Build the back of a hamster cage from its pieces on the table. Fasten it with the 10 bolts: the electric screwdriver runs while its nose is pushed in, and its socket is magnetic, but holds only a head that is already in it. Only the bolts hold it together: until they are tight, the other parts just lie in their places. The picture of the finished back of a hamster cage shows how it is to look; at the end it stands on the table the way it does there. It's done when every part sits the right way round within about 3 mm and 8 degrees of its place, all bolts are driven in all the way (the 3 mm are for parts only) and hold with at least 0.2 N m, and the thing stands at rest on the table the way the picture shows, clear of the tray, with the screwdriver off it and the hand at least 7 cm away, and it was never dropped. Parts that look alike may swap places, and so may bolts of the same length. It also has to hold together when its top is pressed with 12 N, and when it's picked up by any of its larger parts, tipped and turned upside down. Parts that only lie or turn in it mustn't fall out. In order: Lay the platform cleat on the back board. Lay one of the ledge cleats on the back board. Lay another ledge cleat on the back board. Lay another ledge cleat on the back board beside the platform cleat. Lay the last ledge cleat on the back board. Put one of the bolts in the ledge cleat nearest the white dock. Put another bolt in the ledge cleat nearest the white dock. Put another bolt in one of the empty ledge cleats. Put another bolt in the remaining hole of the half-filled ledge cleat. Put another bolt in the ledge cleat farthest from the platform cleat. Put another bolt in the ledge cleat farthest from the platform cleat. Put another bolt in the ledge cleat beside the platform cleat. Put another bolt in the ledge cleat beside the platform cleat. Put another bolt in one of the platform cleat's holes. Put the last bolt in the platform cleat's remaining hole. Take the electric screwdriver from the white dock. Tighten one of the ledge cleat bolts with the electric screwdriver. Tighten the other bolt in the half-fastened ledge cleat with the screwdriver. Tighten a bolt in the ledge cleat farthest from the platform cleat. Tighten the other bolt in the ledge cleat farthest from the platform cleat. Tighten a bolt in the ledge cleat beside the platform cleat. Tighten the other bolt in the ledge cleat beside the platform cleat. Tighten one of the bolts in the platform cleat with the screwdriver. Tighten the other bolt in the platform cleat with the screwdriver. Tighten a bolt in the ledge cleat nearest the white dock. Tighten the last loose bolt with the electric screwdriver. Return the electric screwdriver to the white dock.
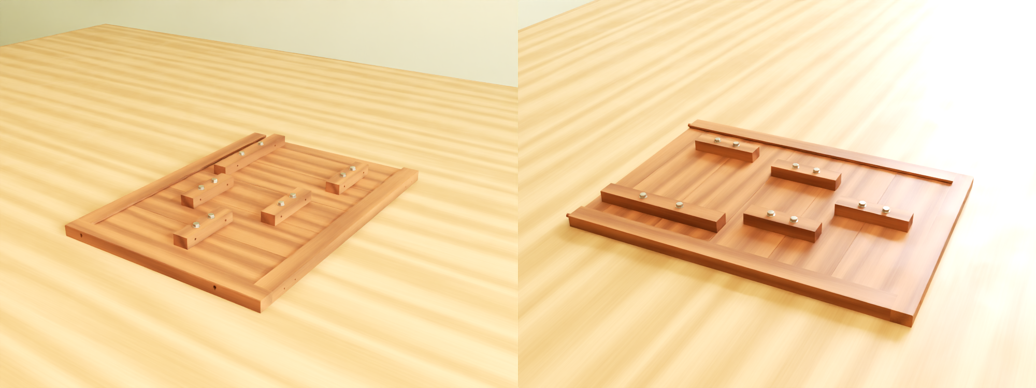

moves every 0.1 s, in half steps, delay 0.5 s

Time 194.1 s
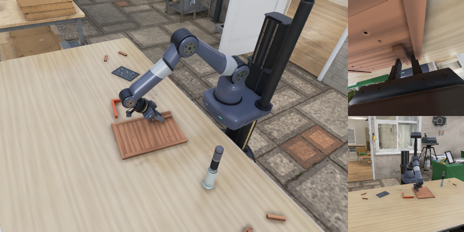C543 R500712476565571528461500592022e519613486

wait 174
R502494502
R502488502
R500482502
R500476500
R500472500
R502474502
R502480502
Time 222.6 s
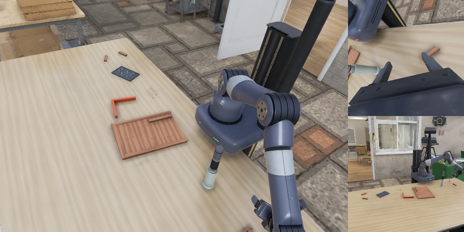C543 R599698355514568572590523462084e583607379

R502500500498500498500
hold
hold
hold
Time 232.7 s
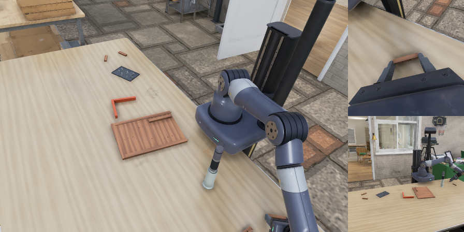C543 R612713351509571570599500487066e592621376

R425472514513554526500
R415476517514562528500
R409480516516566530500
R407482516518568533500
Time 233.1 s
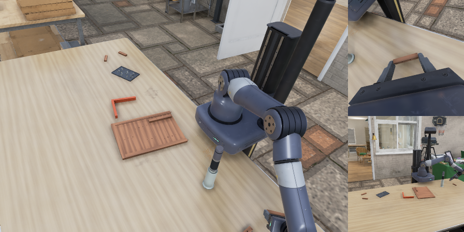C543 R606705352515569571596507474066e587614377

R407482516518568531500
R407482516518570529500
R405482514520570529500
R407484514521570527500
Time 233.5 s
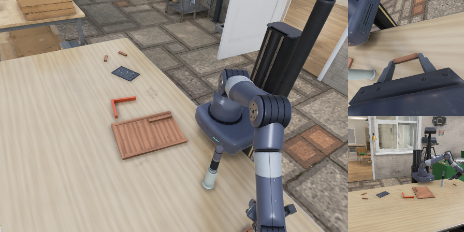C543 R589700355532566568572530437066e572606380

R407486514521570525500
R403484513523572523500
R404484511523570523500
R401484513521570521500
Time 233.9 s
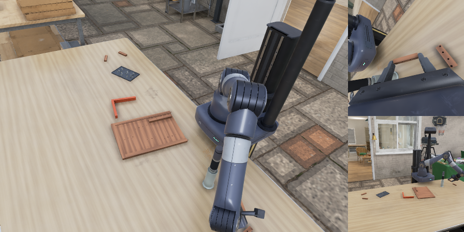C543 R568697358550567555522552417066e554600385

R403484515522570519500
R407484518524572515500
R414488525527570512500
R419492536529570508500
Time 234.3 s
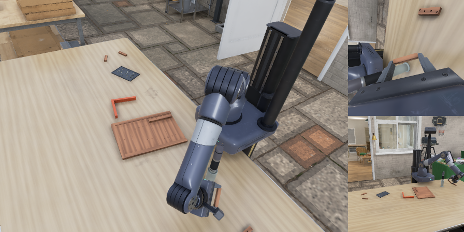C543 R550694360562568538475563427066e542596391

R427496547532568504500
R438500556534568501500
R445502567535570497500
R450506574535570493500
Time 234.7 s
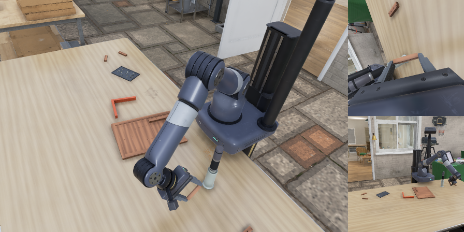C543 R529691363568572516436568464066e529592402

R449508578536572489500
R451508578536570489500
R449508580536572487500
R449506580534572484500
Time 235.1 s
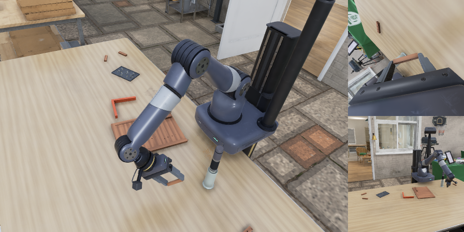C543 R514691373570572497430569517066e519590413

R449506578532570484500
R448508576532570484500
R447510578531570482500
R445510577529570480500
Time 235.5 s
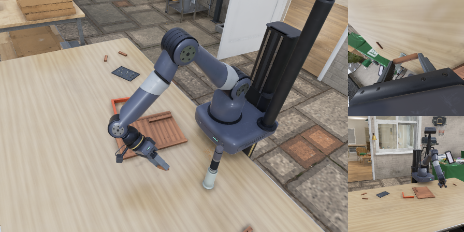C543 R503693390569569478459562567066e511588427

R445508579527570479500
R445510579525570479500
R447512580523568479500
R448512574521564481500
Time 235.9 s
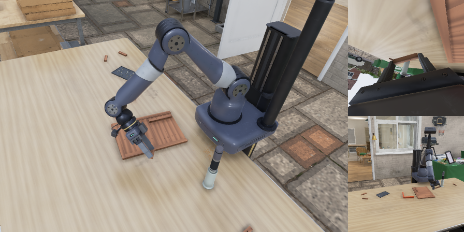C543 R491695407561568460510544589066e505587442

R453514566517558482500
R460518555512546483500
R470524544510536487500
R480524528507524493500
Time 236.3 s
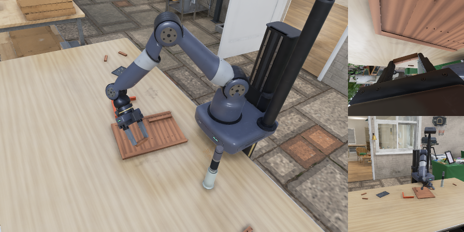C543 R479697424546569444561521576066e501588458

R490520515504512497500
R497516506
R502510502500502500500
hold
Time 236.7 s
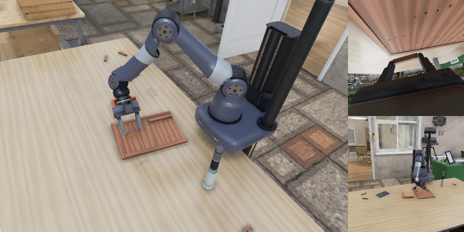C543 R469701437532570436588504548066e499590469

hold
hold
hold
hold
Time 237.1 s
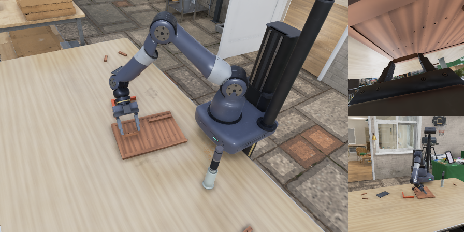C543 R467705440528571435592500540066e498593472

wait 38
R500502500
R497506504
R497512506
R497518508
R499522506
R499520504
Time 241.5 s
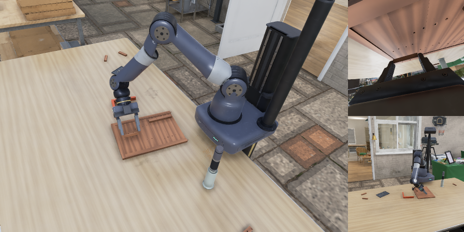C543 R467705441528571435592500540066e497594473

R500514502
R500510500
R502506500
hold
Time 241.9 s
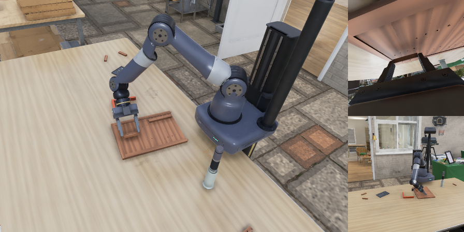C543 R466709442528571435592500540066e495597474

R502502500
hold
hold
hold
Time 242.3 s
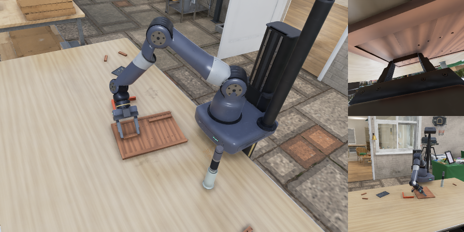C543 R466712442528571435592500540066e494599474

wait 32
R502500500500500502514
R502500500500500502507
hold
hold
hold
hold
hold
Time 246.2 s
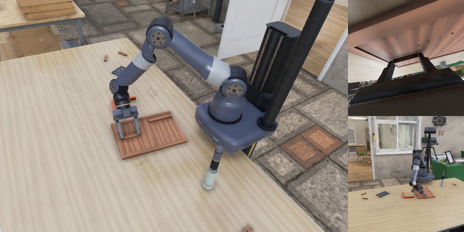C543 R466712442528571435592500540077e494599474

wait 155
R500494500
R502488498
R504480497500498500500
R511474491498492502497
R520470483495484505507
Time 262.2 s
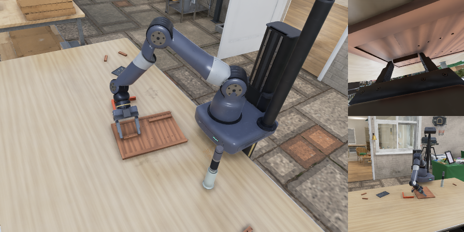C543 R466712442528571435592500540073e494599474

R532468472490474511496
R548470458486462514500
R561476448482450516494
R573480437477442519500
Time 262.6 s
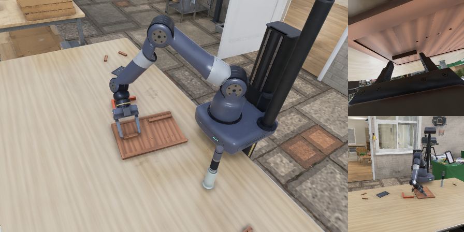C543 R466709442529571435591501541072e495597474

R580482432473436521494
R582484430469434520500
R580484432467432520494
R577484434465432520500
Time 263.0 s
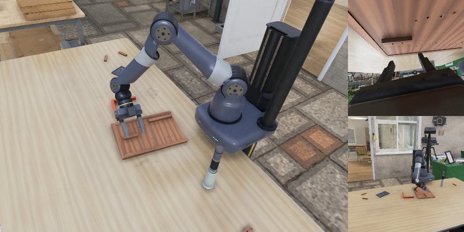C543 R476702433540568438575515564061e498591467

R579484436463430519495
R579484438461430519500
R577486438459430517494
R577486438456428514500
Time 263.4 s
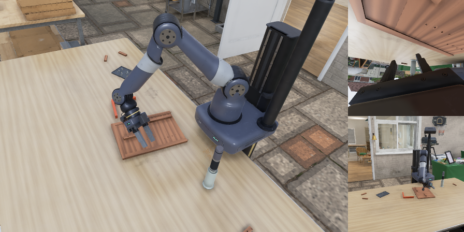C543 R491699419556563446539537584050e500589457

R575488439456428512497
R575490439454428510500
R575496439453428508500
R573500439453430506500
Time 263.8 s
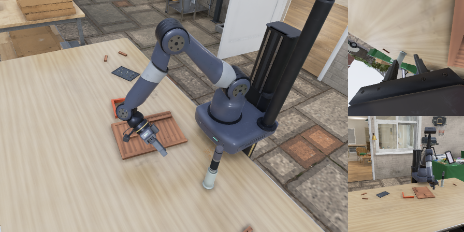C543 R508696405571560463487563577039e505587442

R570502441453432502500
R566506442454434500500
R566508442454434498503
R566510442454434498500
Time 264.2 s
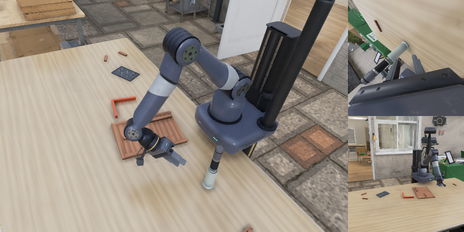C543 R527694390580558488446580527035e514587421

R564512442452436496497
R564510442451436491500
R562510442453436490500
R562510442453438490500
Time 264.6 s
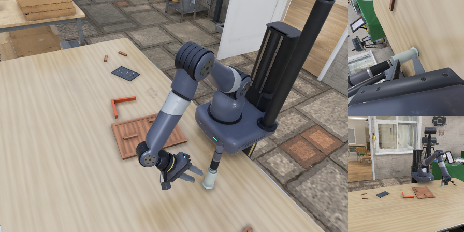C543 R540695378581558507445580477035e522590410

R562512442453438488500
R563510440451438485500
R564510440454440484500
R562510442456442484500
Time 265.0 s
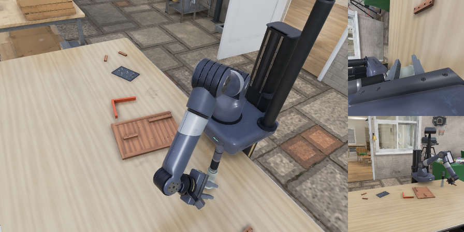C543 R554698365576560525472564429033e533595397

R555510449459448487500
R546508458465458487500
R533506468473468488500
R521502477483478494500
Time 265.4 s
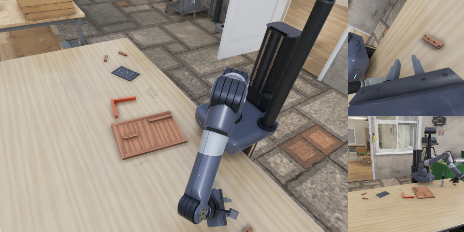C543 R567700352567565537517535408033e546601387

R514502488490488497500
hold
hold
hold
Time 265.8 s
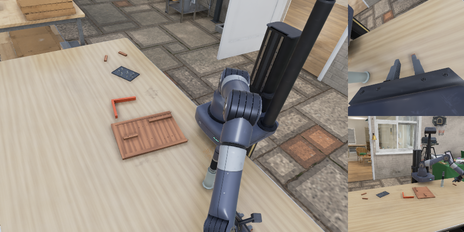C543 R578703341559569542552506415033e556608381

hold
hold
hold
hold
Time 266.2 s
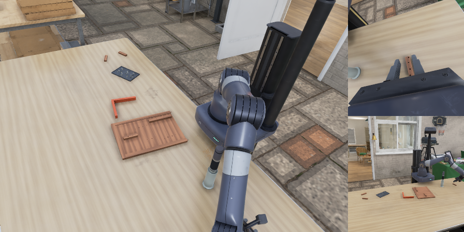C543 R581703338557570542559500420033e559610379

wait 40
R500504500
R500514500498500500500
R500528500
R500536500
R500536500
R500530502
R500520502
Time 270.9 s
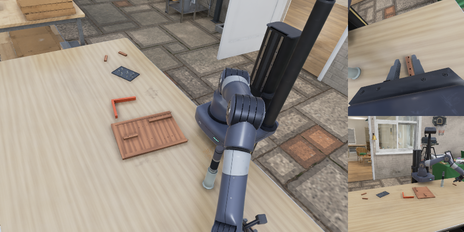C543 R581704338557570542559500419033e559610379

R500510502500500500467
hold
hold
hold
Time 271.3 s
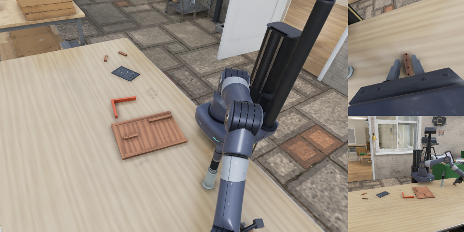C543 R581711338558570542559499419033e559615377

hold
hold
hold
hold
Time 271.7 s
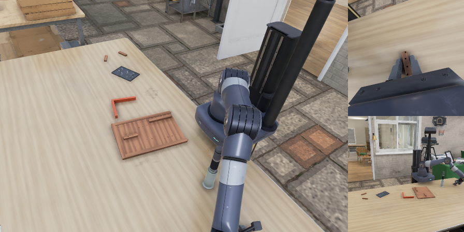C543 R581714338558570542559499419021e558618377

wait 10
R500494502
R500486502
R500474502
R498464502
R491456505503502506500
R483452508508506517500
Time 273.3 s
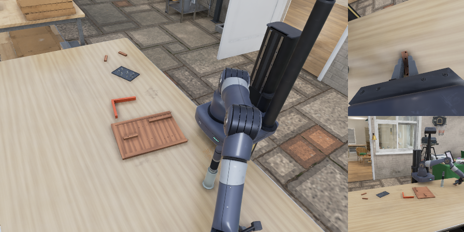C543 R581714338558570542559499419014e558618377

R470456512510512530500
R457464517513518540500
R445474519517524551500
R435484522518528561500
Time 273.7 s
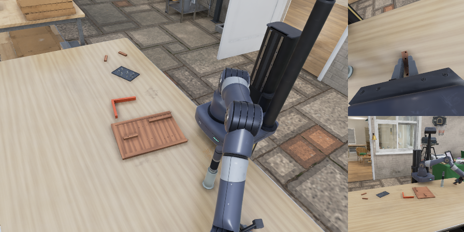C543 R580708338557571542559500419014e558612379

R424488524515532569500
R420490528511534572500
R420496528508534574500
R420500526504534573500
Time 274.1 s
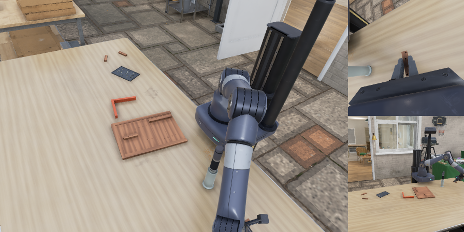C543 R574700340546578542550517415014e559604382

R418504525500534573500
R416508527496532574500
R418514527490528571500
R420518526489524569500
